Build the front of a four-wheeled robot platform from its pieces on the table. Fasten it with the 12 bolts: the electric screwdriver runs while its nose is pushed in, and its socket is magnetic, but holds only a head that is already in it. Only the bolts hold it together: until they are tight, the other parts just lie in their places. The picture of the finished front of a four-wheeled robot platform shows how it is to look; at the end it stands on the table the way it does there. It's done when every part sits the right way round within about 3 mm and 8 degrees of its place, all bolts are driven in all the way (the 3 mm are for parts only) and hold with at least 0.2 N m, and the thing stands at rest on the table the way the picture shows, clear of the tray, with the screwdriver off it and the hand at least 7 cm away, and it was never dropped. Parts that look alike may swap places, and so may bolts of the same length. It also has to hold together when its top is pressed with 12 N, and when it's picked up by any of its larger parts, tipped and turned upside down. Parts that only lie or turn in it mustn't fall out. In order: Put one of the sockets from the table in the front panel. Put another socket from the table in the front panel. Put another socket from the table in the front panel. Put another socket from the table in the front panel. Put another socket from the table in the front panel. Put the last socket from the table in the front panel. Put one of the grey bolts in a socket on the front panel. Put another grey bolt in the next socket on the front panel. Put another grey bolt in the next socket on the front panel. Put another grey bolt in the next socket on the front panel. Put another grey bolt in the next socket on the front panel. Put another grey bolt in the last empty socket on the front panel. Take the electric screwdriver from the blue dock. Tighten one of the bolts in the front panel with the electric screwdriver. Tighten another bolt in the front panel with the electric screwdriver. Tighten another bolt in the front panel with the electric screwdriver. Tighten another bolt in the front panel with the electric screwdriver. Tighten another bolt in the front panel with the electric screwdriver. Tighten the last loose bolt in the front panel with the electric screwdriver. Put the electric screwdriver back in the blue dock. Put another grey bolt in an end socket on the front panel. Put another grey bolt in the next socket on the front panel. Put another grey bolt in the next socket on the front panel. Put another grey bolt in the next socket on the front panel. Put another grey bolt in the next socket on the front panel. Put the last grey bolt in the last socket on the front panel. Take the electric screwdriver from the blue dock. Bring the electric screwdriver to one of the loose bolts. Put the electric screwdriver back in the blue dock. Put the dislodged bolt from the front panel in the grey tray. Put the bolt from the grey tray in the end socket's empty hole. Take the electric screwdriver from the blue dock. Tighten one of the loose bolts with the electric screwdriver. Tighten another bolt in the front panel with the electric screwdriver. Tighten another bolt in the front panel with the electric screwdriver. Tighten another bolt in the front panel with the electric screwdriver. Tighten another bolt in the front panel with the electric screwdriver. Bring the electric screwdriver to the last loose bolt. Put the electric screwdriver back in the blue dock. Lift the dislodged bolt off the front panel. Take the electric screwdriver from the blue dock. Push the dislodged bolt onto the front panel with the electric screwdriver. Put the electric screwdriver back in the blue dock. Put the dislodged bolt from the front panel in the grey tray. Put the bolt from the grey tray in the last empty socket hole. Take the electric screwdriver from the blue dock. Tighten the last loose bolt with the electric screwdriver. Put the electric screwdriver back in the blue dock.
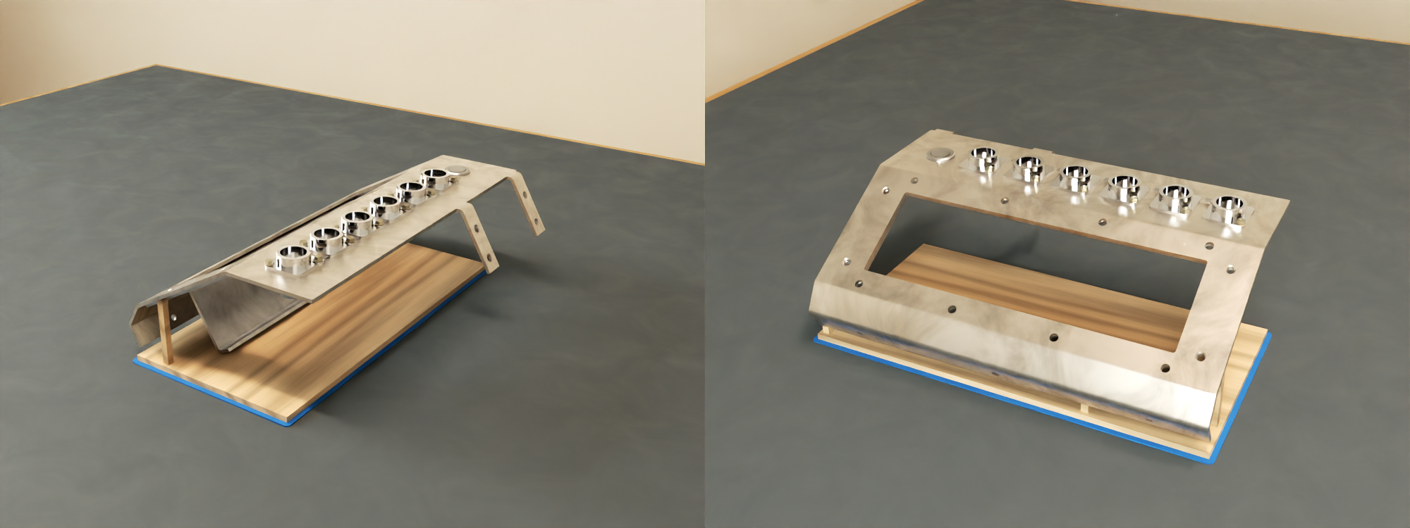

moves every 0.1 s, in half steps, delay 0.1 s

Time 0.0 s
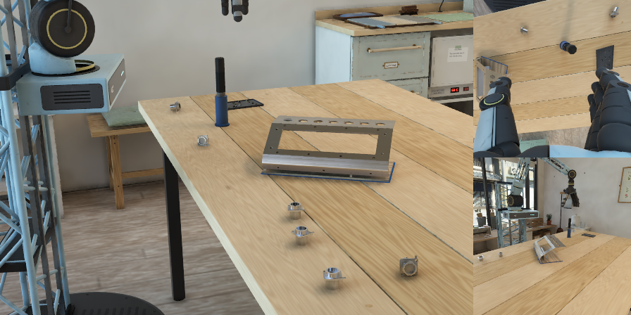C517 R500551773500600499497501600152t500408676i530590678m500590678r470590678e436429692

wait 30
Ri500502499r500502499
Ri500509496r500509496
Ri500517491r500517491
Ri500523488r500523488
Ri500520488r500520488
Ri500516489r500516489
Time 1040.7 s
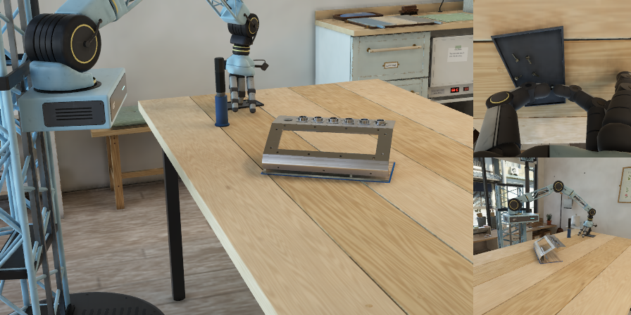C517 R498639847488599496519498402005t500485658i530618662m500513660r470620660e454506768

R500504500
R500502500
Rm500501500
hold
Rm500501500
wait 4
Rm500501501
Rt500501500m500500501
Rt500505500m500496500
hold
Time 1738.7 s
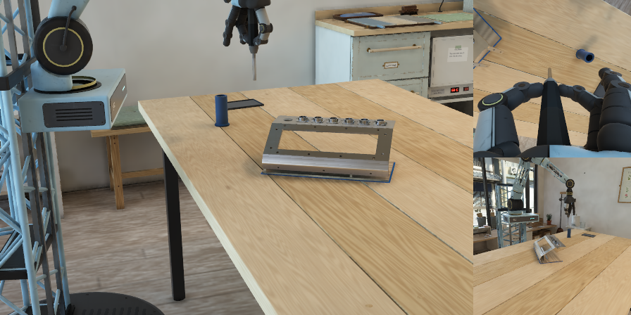C517 R513572759498600502448497585021t500474658i530595677m500519660r470595676e447443686

R570486426497504500500
R567490426498504499500
R564498426
R566502425498502499500
R565500422
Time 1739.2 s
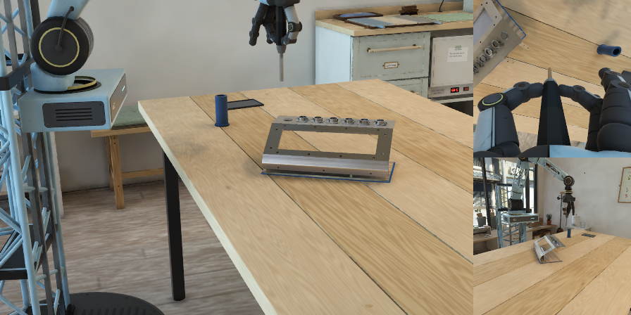C517 R531570739497600501450498586021t500474658i530595677m500519660r470595676e452444679

R565498422500504500500m500480490
R567498423
R569500424498502499500
R567500426498502499500m500480489
R567502426
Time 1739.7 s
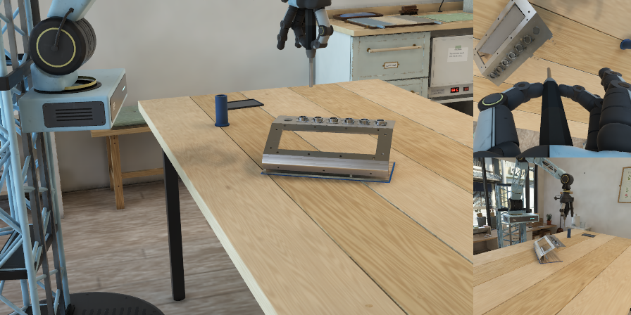C517 R550571719497600501452498587021t500474658i530595677m500519660r470595676e459448672

R567506426498502499500
R566510425
R566510425498502499500
R569512424500502500500
R569516427500502500500
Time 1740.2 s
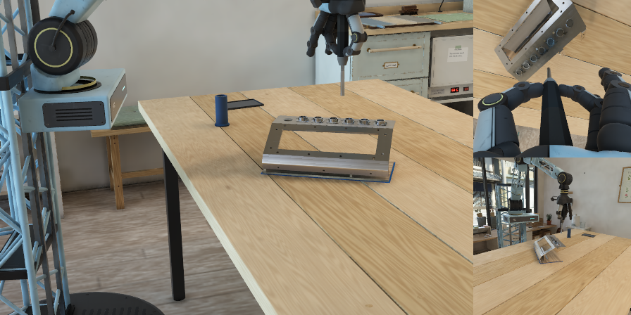C517 R568573699496600500453498588021t500474658i530595677m500519660r470595676e469455665

R567520429
R565522429
R563522428
R562524432
R551524446
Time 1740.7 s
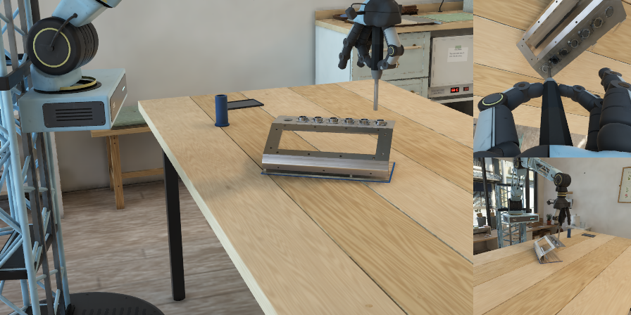C517 R586579679496600501454497589021t500474658i530595677m500519660r470595676e482466657

R531524469
R513514487
R503504497
hold
hold
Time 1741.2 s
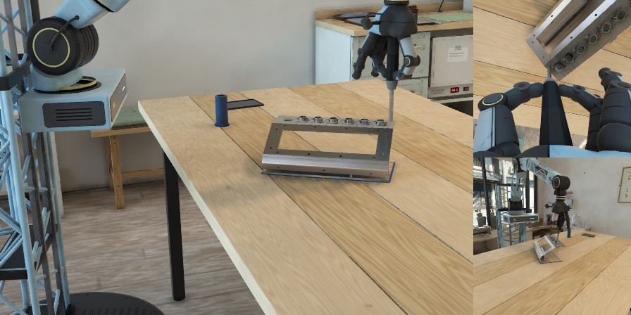C517 R592584673496600501454498589021t500474658i530595677m500519660r470595676e488473654

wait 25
Rm500480488
hold
hold
hold
hold
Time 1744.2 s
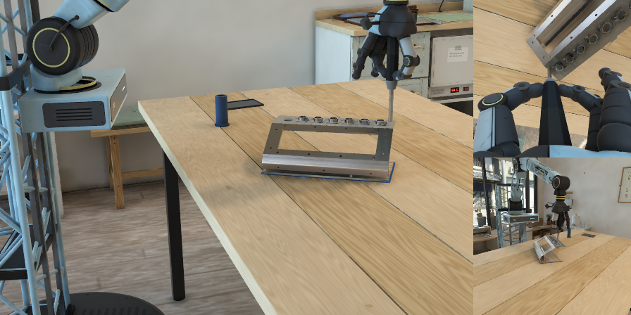C517 R592584673497600500454498589021t500474658i530595677m500519660r470595676e488473654

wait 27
R496498502503502500500
R490500502504502498500
R489500501505500497500
R487500503507500498500
R492500504507502498500
R495502503
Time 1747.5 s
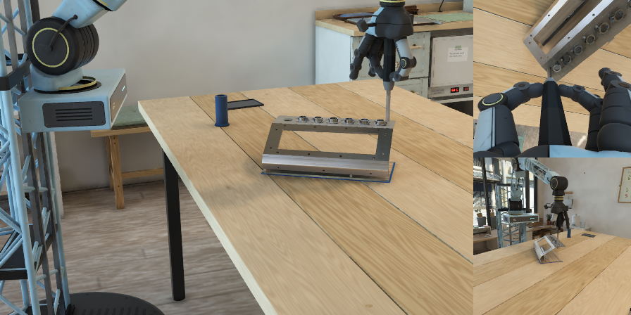C517 R590584674498600504454495589021t500474658i530595677m500519660r470595676e486471652

R496502502
R497502500
R498502499
R498504499
hold
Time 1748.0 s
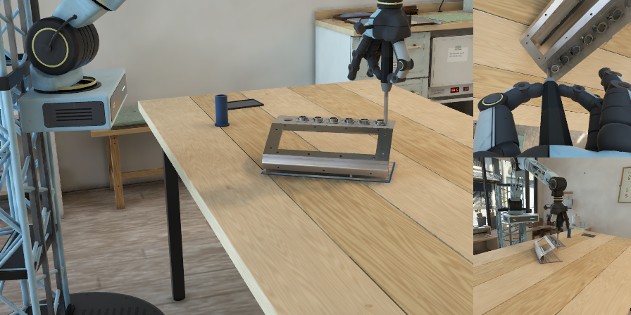C517 R589585674499600506455494589021t500474658i530595677m500519660r470595676e485470651

R500504500
hold
Rm500480489
hold
hold
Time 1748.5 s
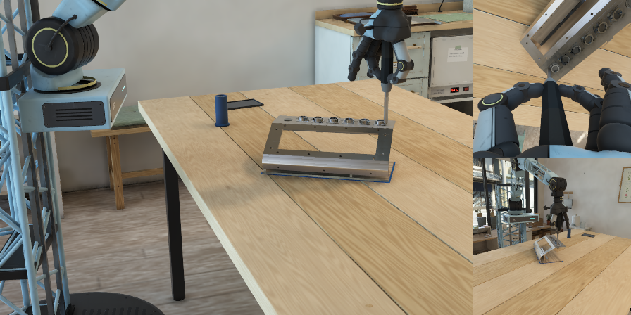C517 R589586674499600506455494589021t500474657i530595677m500519660r470595676e485470651

hold
hold
hold
hold
hold
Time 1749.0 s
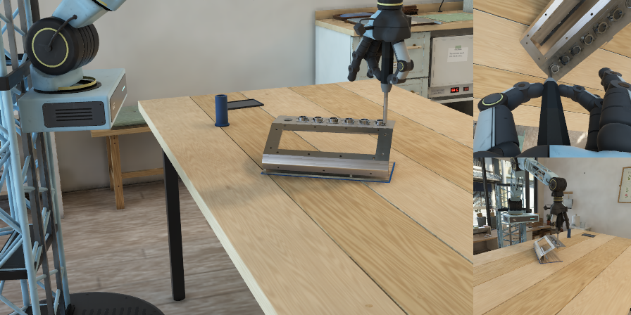C517 R589586674499600506455494589021t500474658i530595677m500519660r470595676e485470651

hold
hold
hold
hold
hold
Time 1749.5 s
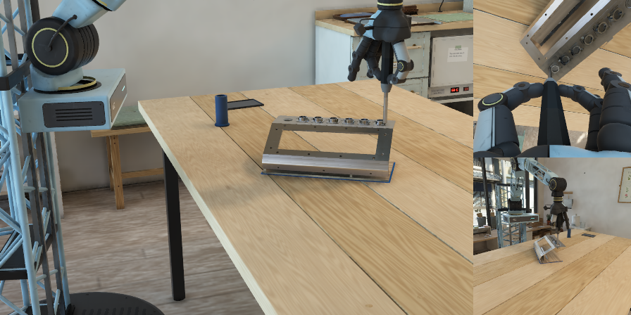C517 R589586674499600506455494589021t500474658i530595677m500519660r470595676e485470651

hold
hold
hold
hold
hold
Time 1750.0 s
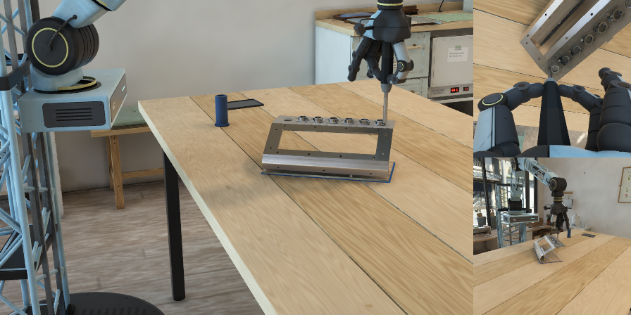C517 R589586674499600506455494589021t500474658i530595677m500519660r470595676e485470651

hold
hold
hold
hold
hold
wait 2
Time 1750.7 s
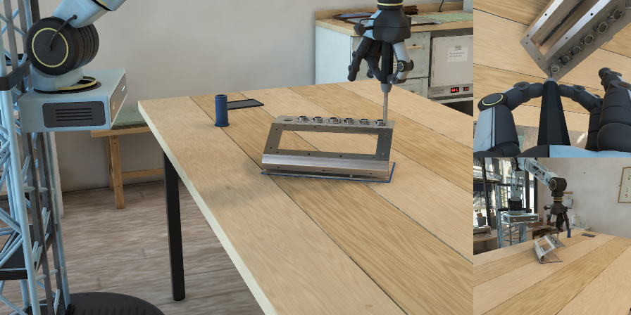C517 R589586674499600506455494589021t500474658i530595677m500519660r470595676e485470651

hold
hold
hold
hold
hold
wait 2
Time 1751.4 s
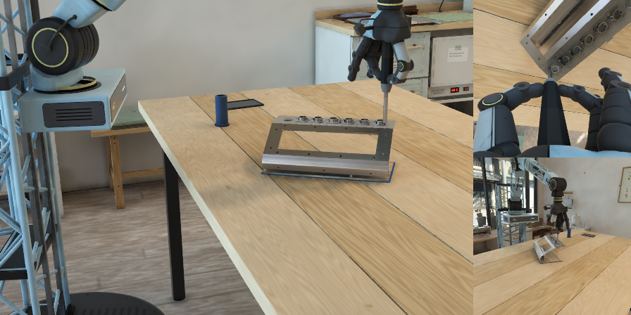C517 R589586674499600506455494589021t500474658i530595677m500519660r470595676e485470651

hold
hold
hold
hold
hold
hold
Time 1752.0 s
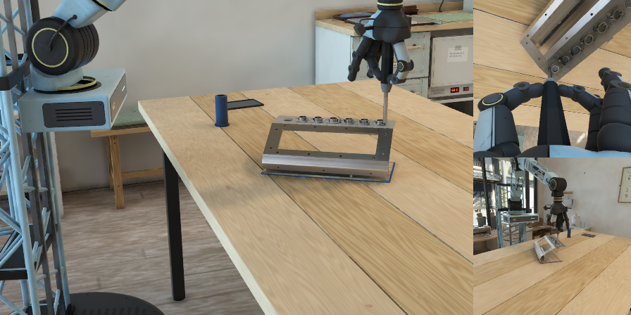C517 R589586674499600506455494589021t500474658i530595677m500519660r470595676e485470651

hold
hold
hold
hold
hold
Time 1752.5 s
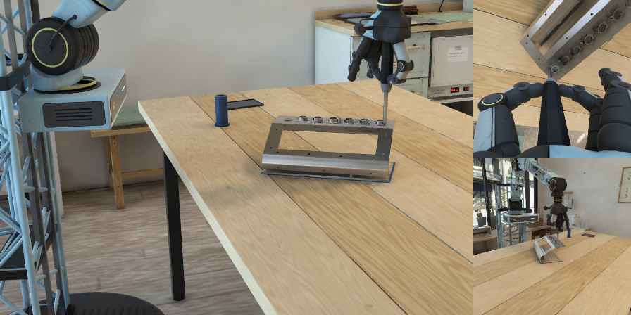C517 R589586674499600506455494589021t500474658i530595677m500519660r470595676e485470651

hold
hold
hold
hold
hold
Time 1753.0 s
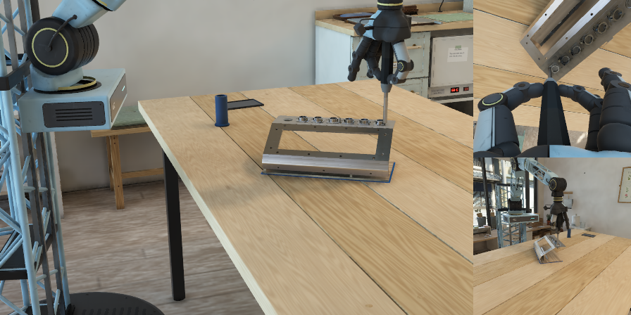C517 R589586674499600506455494589021t500474658i530595677m500519660r470595676e485470651

hold
hold
hold
hold
hold
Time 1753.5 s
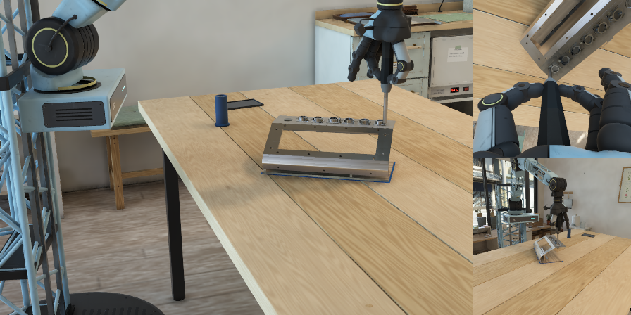C517 R589586674499600506455494589021t500474658i530595677m500519660r470595676e485470651

hold
hold
hold
hold
hold
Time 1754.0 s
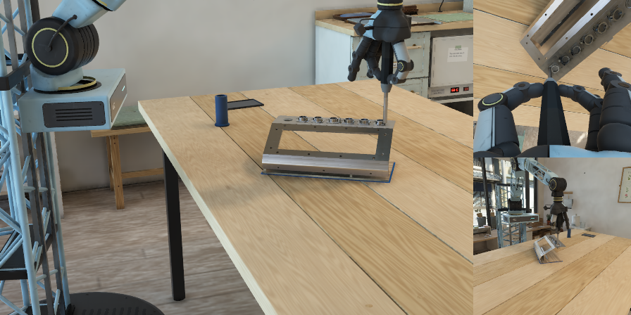C517 R589586674499600506455494589021t500474658i530595677m500519660r470595676e485470651

hold
hold
hold
hold
hold
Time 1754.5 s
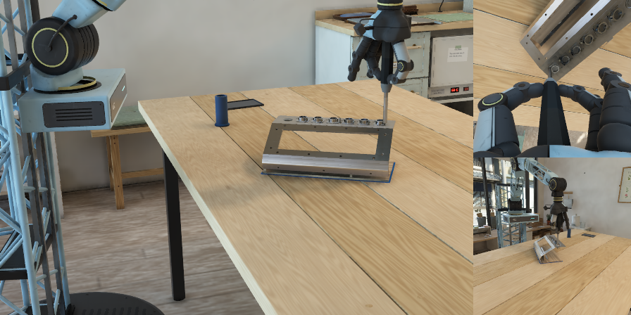C517 R589586674499600506455494589021t500474658i530595677m500519660r470595676e485470651

hold
hold
hold
hold
hold
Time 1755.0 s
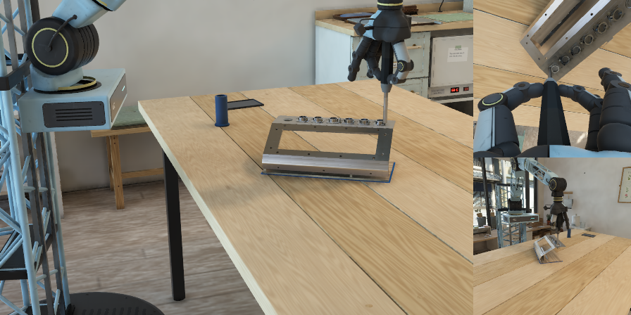C517 R589586674499600506455494589021t500474658i530595677m500519660r470595676e485470651

hold
hold
hold
hold
hold
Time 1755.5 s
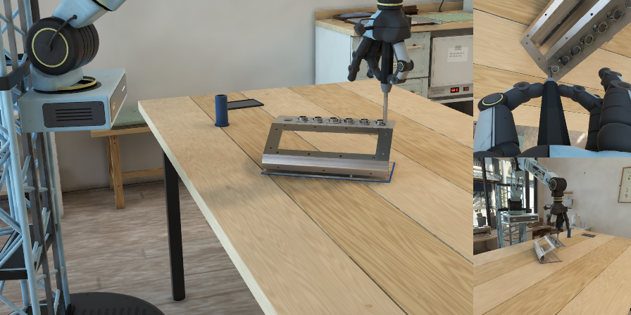C517 R589586674499600506455494589021t500474658i530595677m500519660r470595676e485470651

hold
hold
hold
hold
hold
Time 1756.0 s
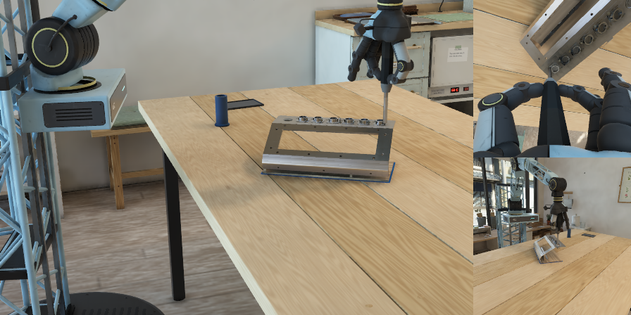C517 R589586674499600506455494589021t500474658i530595677m500519660r470595676e485470651

hold
hold
hold
hold
hold
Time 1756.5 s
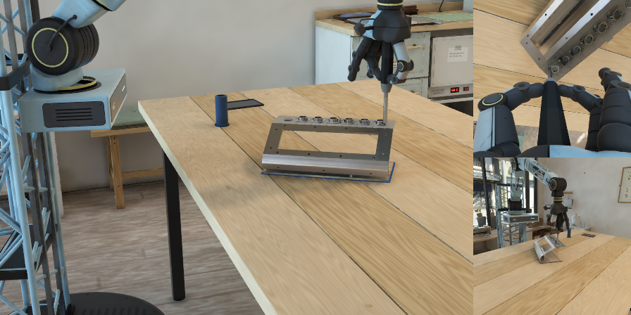C517 R589586674499600506455494589021t500474658i530595677m500519660r470595676e485470651

hold
hold
hold
hold
hold
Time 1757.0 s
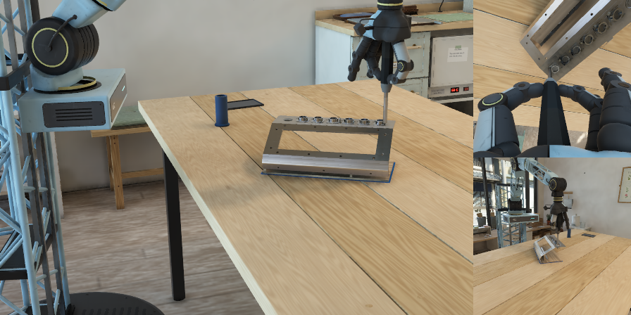C517 R589586674499600506455494589021t500474658i530595677m500519660r470595676e485470651

hold
hold
hold
hold
hold
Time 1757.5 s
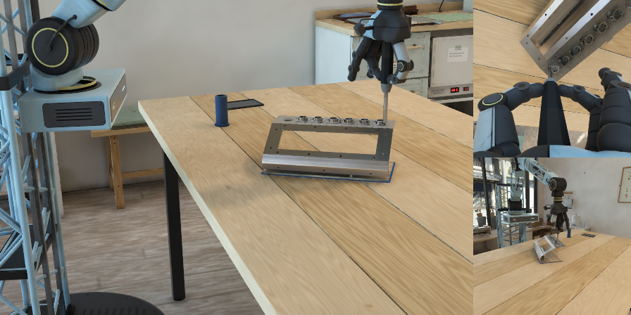C517 R589586674499600506455494589021t500474658i530595677m500519660r470595676e485470651

hold
hold
hold
hold
hold
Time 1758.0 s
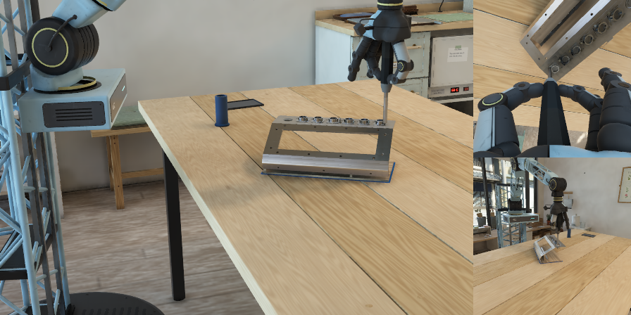C517 R589586674499600506455494589021t500474658i530595677m500519660r470595676e485470651

hold
hold
hold
hold
hold
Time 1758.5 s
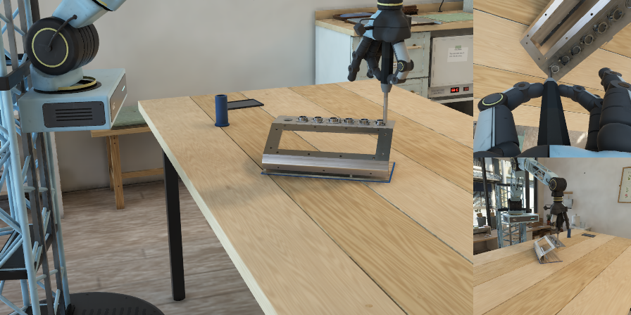C517 R589586674499600506455494589021t500474658i530595677m500519660r470595676e485470651

hold
hold
hold
hold
hold
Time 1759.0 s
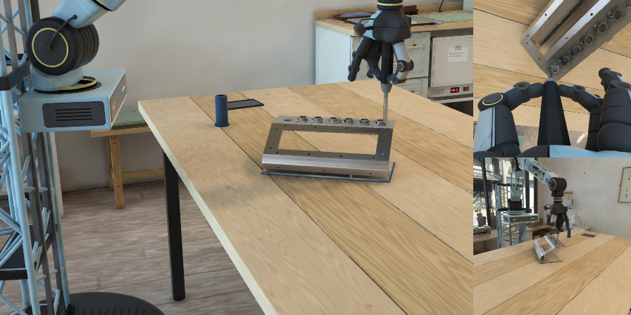C517 R589586674499600506455494589021t500474658i530595677m500519660r470595676e485470651

hold
hold
hold
hold
hold
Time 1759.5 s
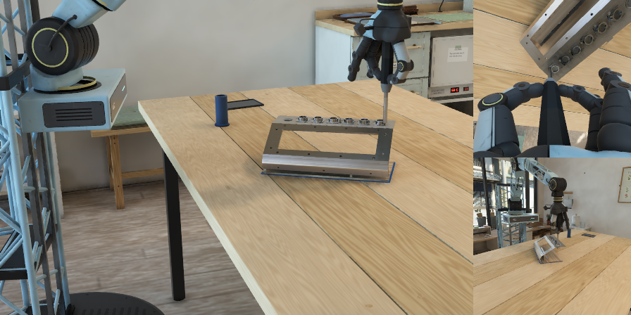C517 R589586674499600506455494589021t500474658i530595677m500519660r470595676e485470651

hold
hold
hold
hold
hold
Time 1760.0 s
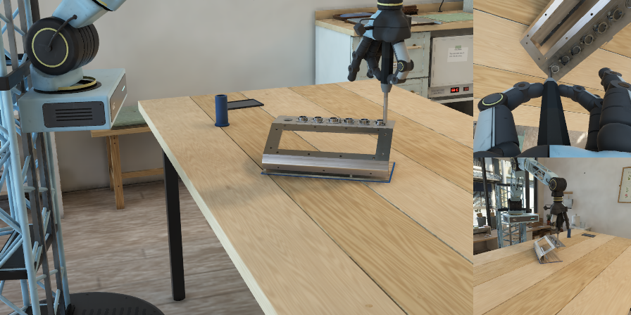C517 R589586674499600506455494589021t500474658i530595677m500519660r470595676e485470651

hold
hold
hold
hold
hold
hold
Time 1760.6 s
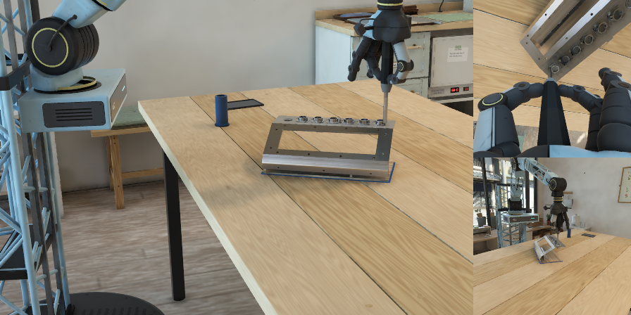C517 R589586674499600506455494589021t500474658i530595677m500519660r470595676e485470651

hold
hold
hold
hold
hold
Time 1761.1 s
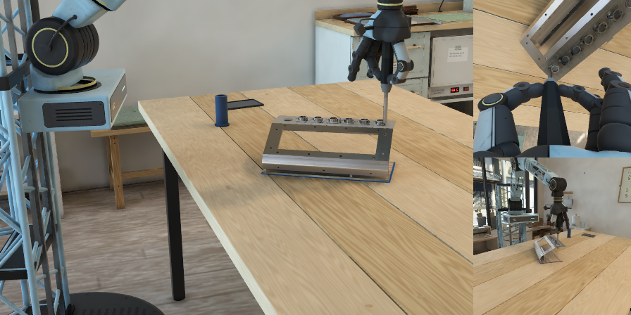C517 R589586674499600506455494589021t500474658i530595677m500519660r470595676e485470651

hold
hold
hold
hold
hold
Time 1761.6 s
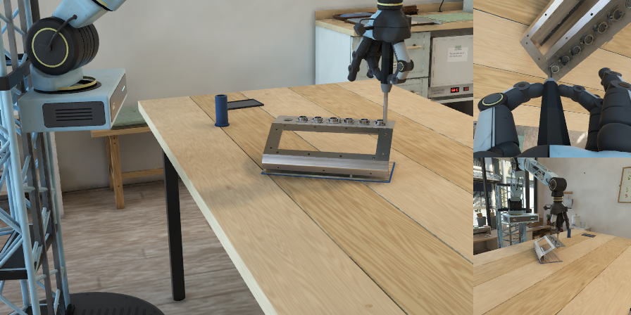C517 R589586674499600506455494589021t500474658i530595677m500519660r470595676e485470651

hold
hold
hold
hold
hold
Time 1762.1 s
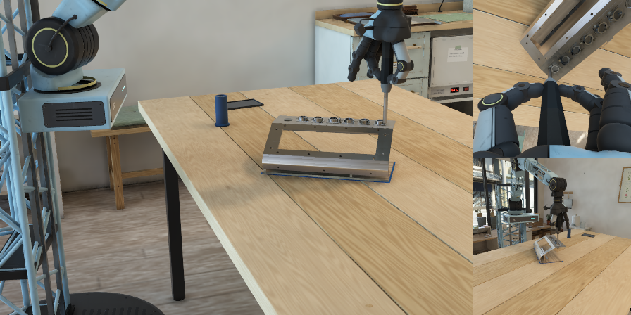C517 R589586674499600506455494589021t500474658i530595677m500519660r470595676e485470651

hold
hold
hold
hold
hold
